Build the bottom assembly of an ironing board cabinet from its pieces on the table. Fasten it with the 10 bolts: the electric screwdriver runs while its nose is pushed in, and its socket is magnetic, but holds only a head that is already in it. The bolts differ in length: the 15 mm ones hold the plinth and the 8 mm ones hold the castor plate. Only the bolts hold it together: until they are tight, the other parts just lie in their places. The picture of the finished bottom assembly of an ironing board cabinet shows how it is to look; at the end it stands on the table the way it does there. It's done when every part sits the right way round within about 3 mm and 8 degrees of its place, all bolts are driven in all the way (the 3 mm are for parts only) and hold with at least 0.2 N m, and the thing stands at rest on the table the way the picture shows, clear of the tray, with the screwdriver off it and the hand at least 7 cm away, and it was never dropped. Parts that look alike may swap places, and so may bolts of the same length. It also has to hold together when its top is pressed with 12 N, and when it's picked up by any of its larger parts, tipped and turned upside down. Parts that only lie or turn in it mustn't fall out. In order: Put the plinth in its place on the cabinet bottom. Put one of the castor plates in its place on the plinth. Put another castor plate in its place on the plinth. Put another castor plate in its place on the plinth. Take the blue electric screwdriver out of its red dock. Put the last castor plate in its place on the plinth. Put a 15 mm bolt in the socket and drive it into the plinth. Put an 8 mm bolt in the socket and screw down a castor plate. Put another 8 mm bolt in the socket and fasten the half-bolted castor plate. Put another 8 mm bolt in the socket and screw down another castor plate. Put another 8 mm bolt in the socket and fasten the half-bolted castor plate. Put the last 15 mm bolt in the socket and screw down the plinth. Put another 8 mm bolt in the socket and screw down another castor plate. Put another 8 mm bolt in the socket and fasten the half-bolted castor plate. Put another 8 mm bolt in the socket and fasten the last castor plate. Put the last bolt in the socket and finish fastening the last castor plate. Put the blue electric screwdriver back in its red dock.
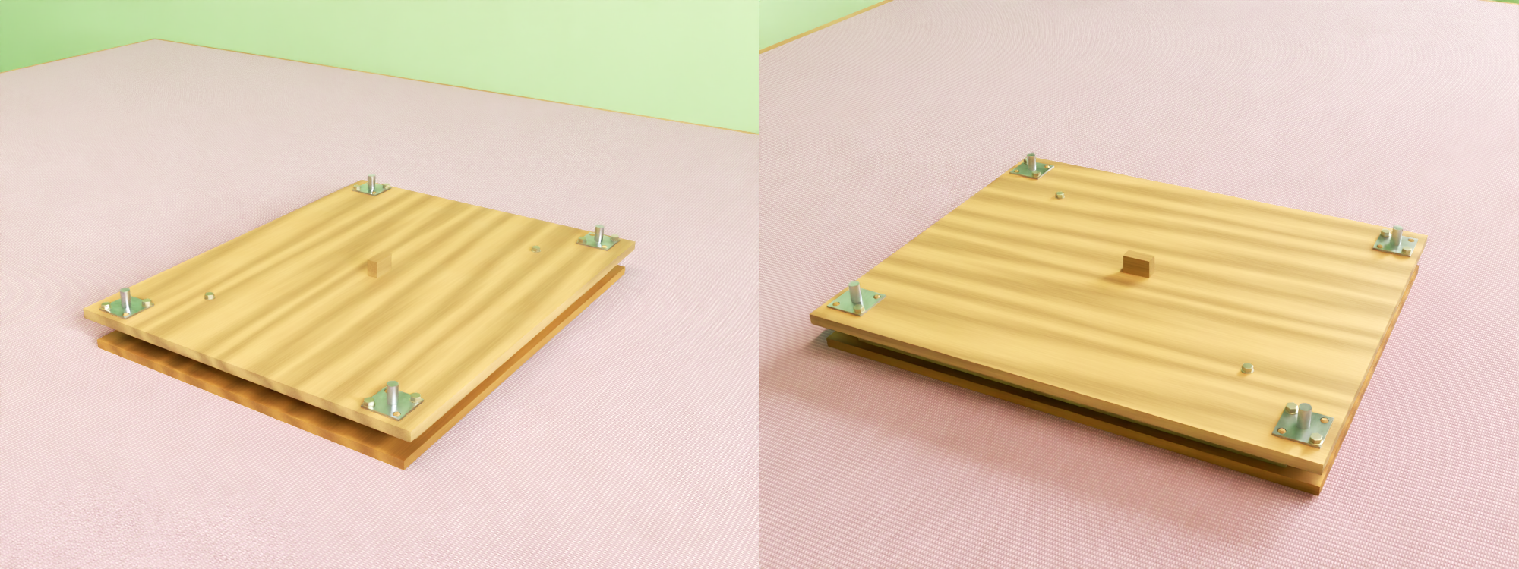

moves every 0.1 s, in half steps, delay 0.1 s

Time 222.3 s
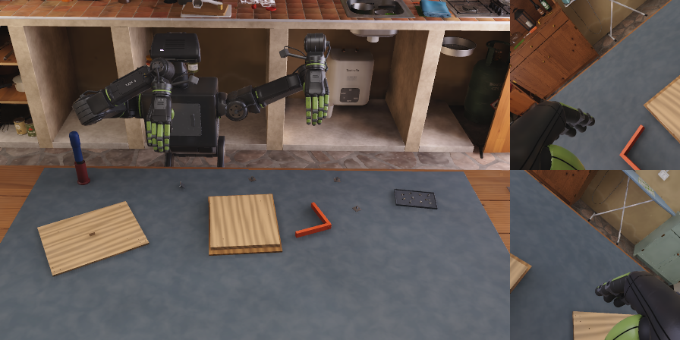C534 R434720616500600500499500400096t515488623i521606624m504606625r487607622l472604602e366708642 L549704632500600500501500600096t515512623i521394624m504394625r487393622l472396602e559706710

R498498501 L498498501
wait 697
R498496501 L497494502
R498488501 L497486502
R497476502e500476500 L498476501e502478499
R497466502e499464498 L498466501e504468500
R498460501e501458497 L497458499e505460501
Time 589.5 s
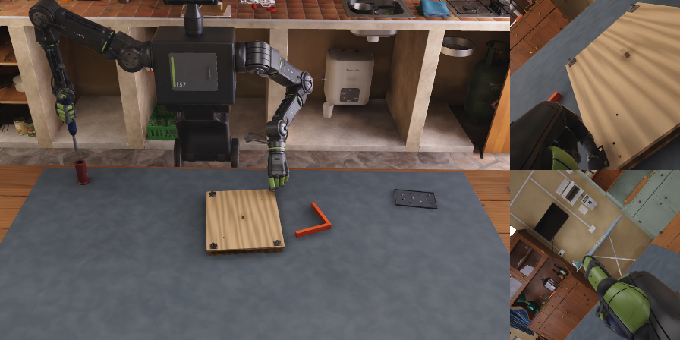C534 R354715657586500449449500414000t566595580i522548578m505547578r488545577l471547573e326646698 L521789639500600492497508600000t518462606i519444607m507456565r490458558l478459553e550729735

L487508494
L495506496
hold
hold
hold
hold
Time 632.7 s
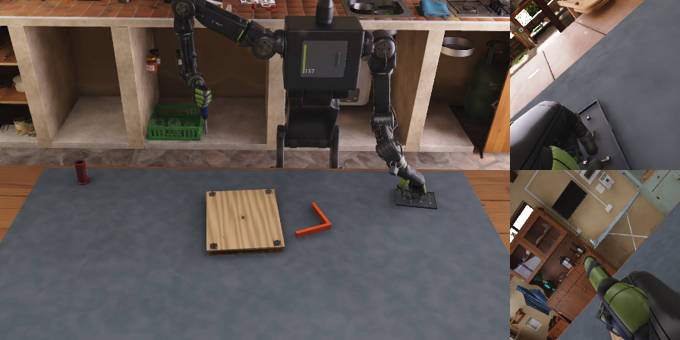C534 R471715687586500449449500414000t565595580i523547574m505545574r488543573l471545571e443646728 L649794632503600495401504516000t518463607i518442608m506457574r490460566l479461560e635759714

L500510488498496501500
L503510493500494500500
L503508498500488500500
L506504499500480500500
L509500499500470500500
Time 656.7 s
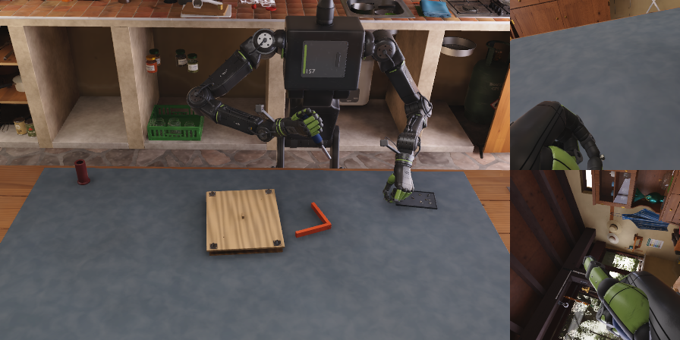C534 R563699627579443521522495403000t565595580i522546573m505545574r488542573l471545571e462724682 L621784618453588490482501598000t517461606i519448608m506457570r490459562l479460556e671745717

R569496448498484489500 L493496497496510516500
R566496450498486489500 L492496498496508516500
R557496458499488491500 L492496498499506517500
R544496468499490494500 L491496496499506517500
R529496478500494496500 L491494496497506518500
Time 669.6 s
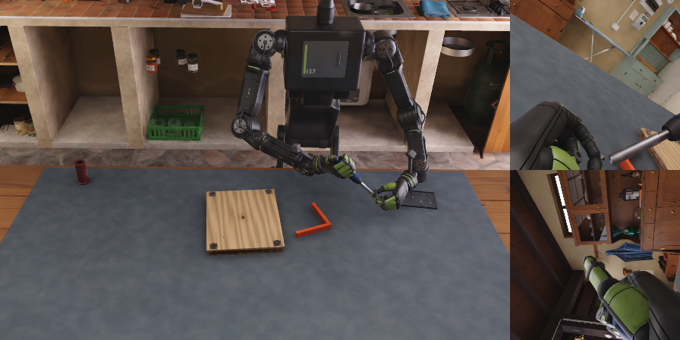C534 R584725606571430490495510401000t565595580i522546573m505545574r488542573l471545571e496747682 L607777612404526495495500600000t517461606i519448608m506457570r490459562l479460556e660751712

hold
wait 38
L496498505
L493498507498500501500
L490498506497498499500
L490498506
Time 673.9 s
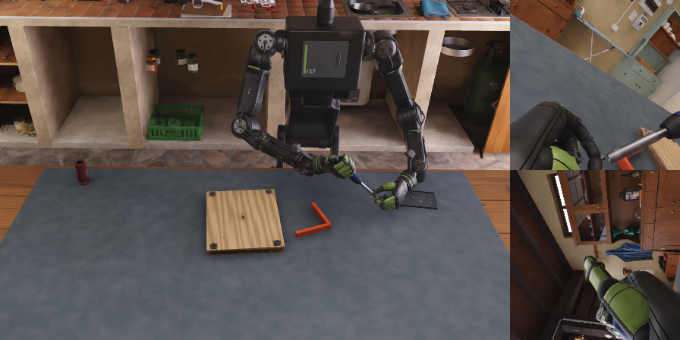C534 R584725606571430490495510401000t565595580i522546573m505545574r488542573l471545571e496747682 L606777612404526494494501600000t518461606i519448608m506457570r490459562l479460556e660751713

L491496505
hold
L497494502
hold
L496496500497498499500
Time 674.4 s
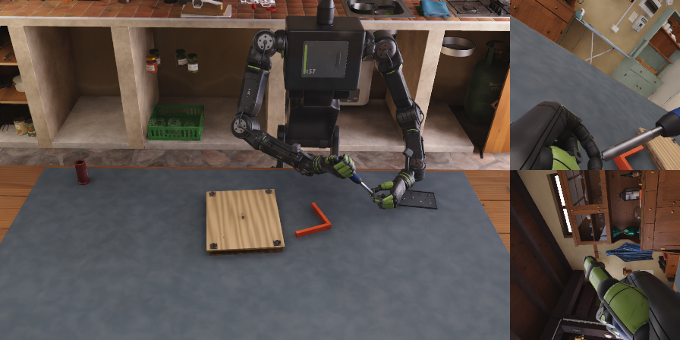C534 R584725606571430490495510401000t565595580i522546573m505545574r488542573l471545571e496747682 L605777613404526494494501600000t518461606i519448608m506457570r490459562l479460556e660751713

L496498500496496500500
L496498500500500500500
L496498500505508501500
L498498501502502499500
L498500501495492499500
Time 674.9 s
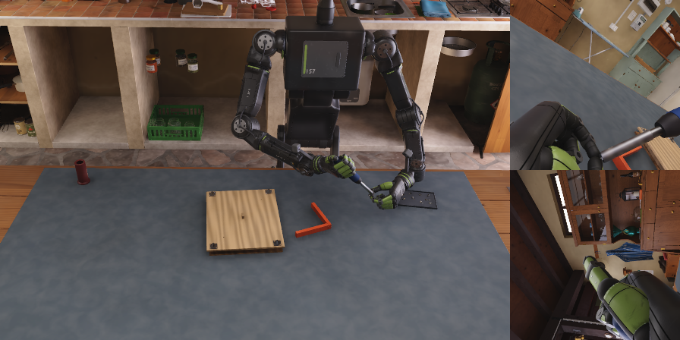C534 R584725606571430490495510401000t565595580i522546573m505545574r488542573l471545571e496747682 L605777612404526495495501600000t518461606i519448608m506457570r490459562l479460556e659751712

L495500503498498501500
L494498501508510502500
L497498499502504499500
L498500501492490498500
L498500504495492499500
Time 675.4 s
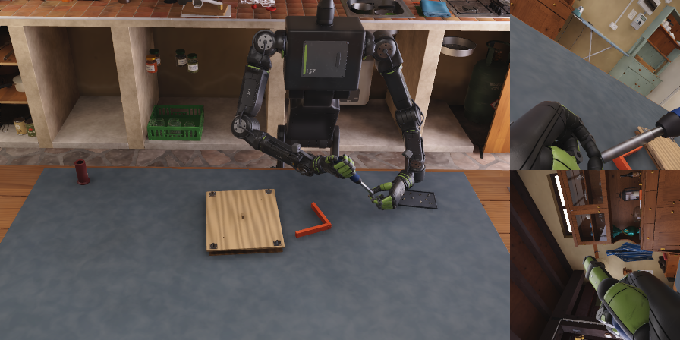C534 R584725606571430490495510401000t565595580i522546573m505545574r488542573l471545571e496747682 L604778612404526492493502600000t518461606i519448608m506457570r490459562l479460556e658752713

L497496502503502501500e509494492
L498496501507510500500t499499500
L502496499507510500500
L501496502507510500500
L501496502505508501500t500498499
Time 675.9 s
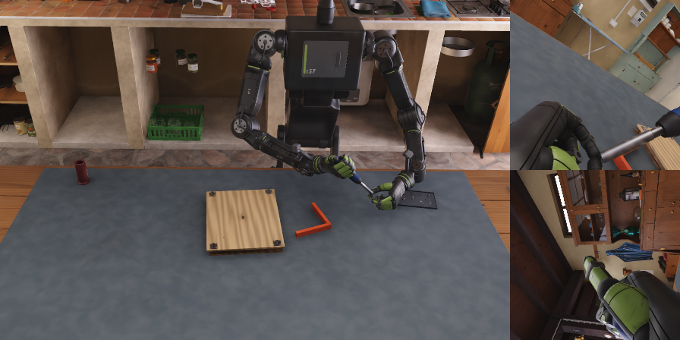C534 R584725606571430490495510401000t565595580i522546573m505545574r488542573l471545571e496747682 L604777612403526500499497600000t517461606i519448608m506457570r490459562l479460556e661750710

L500496504498498501500
L500494504490488499500
L499496505486482497500
L500496504486482497500
L499496503496496500500
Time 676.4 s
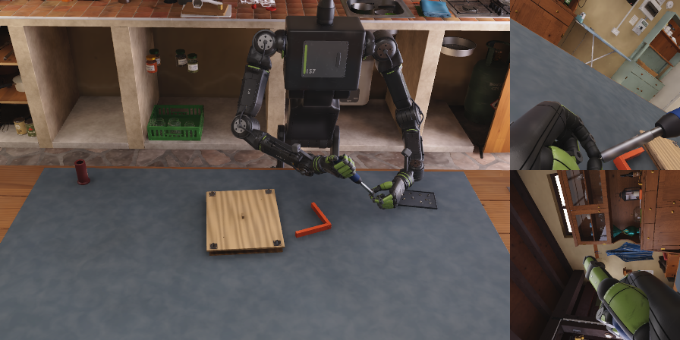C534 R584725606571430490495509401000t565595580i522546573m505545574r488542573l471545571e496747682 L605777612404526490491503600000t517461606i519448608m506457570r490459562l479460556e659751714

L500496500507510500500
L500496500513516502500
L501496502513514502500
L499496503503504501500
L499496503493492500500
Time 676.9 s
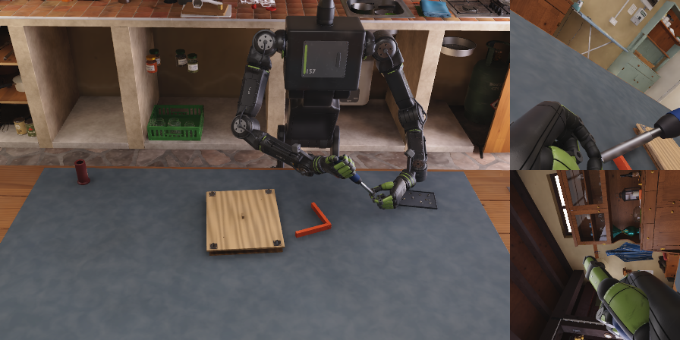C534 R584725606571430490495510401000t565595580i522546573m505545574r488542573l471545571e496747682 L605776612403526499498498600000t517461606i519448608m506457570r490459562l479460556e661750711

L498500504
L497500502497496499500
L498504501t501498500
L500506500
L504508502
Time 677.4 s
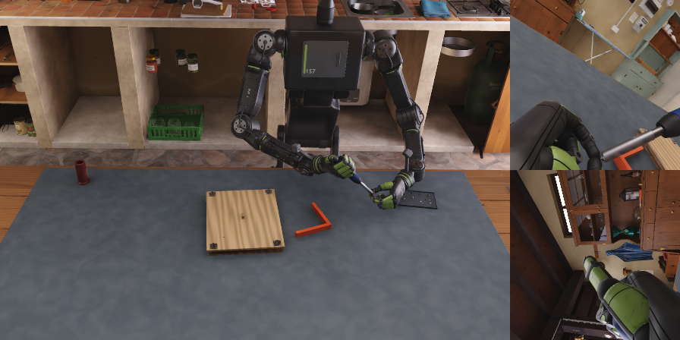C534 R584725606571430490495510401000t565595580i522546573m505545574r488542573l471545571e496747682 L605777612404526494494501600000t517461606i519448608m506457570r490459562l479460556e659751713

L507508503t500499499
L508508505
L507506503
hold
hold
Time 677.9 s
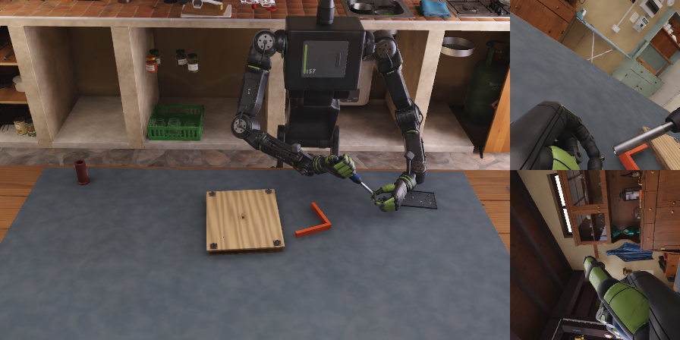C534 R584725606571430490495510401000t565595580i522546573m505545574r488542573l471545571e496747682 L607780613404526494494501600000t517461606i519448608m506457570r490459562l479460556e658752713

L498498501
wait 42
Lt501498499
hold
hold
hold
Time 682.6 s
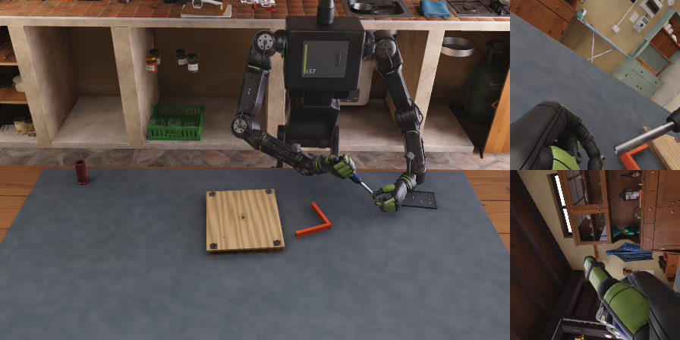C534 R584725606571430490495510401000t565595580i522546573m505545574r488542573l471545571e496747682 L607780613404526494494501600000t518461606i519448608m506457570r490459562l479460556e658752713

hold
hold
hold
Lt500498499
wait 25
L498494504
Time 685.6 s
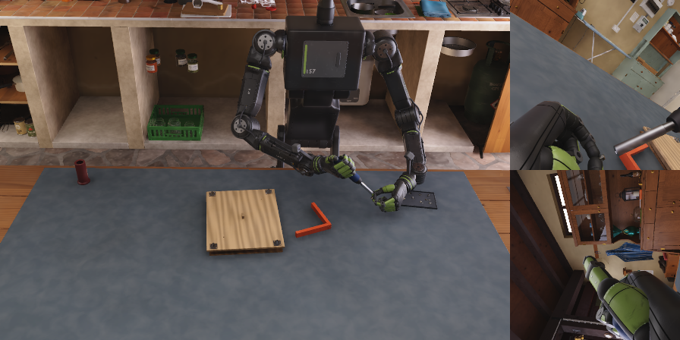C534 R584725606571430490495510401000t565595580i522546573m505545574r488542573l471545571e496747682 L607780613404526494494501600000t518461606i519448608m506457570r490459562l479460556e658752713

L498488504
L495484503
L495482503
L495484503
L497488502
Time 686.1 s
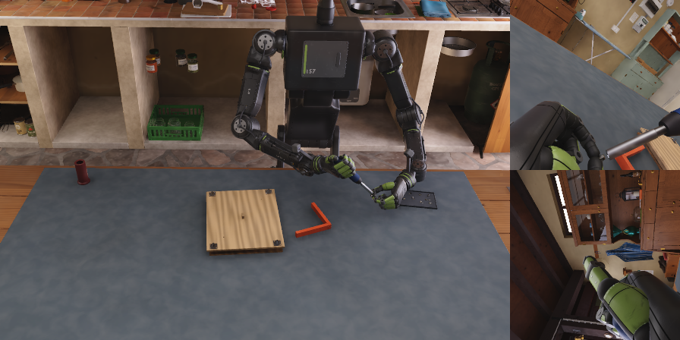C534 R584725606571430490495510401000t565595580i522546573m505545574r488542573l471545571e496747682 L606777613404526494494501600000t518461606i519448608m506457570r490459562l479460556e660751713

hold
L497496502
L497496502497498499500
L497496502495496499500
L497496502497498499500
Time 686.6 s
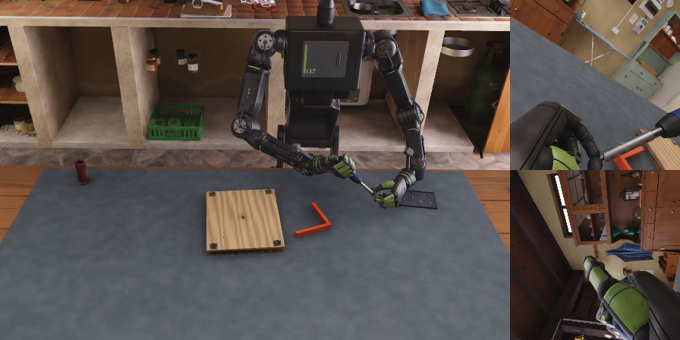C534 R584725606571430490495510401000t565595580i522546573m505545574r488542573l471545571e496747682 L606776613404526492492503600000t517461606i519448608m506457570r490459562l479460556e660751714

L494498501505506501500
hold
L497498499496496498500
hold
L494498501503504501500
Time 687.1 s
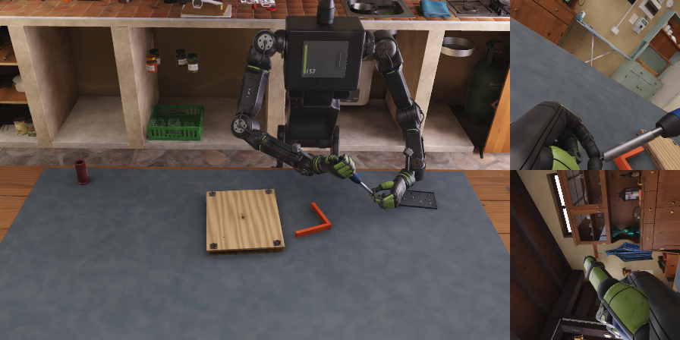C534 R584725606571431490495510401000t565595580i522546573m505545574r488542573l471545571e496747682 L606777613404526492492503600000t517461606i519448608m506457570r490459562l479460556e659751714

L494498501507508503500
L496498500497496499500e501502502
L497498502492490498500
L496498505497498499500
L498496501504506500500
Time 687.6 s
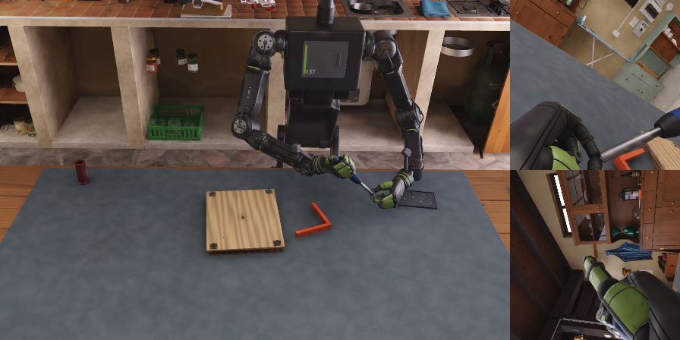C534 R584725606571430490496510401000t565595580i522546573m505545574r488542573l471545571e496747682 L605777613404526492492503600000t517461606i519448608m506457570r490459562l479460556e659751714

L500496500510510501500
L502498499510510501500
L501496502507510500500
L500494504502504499500
L501496506495492499500
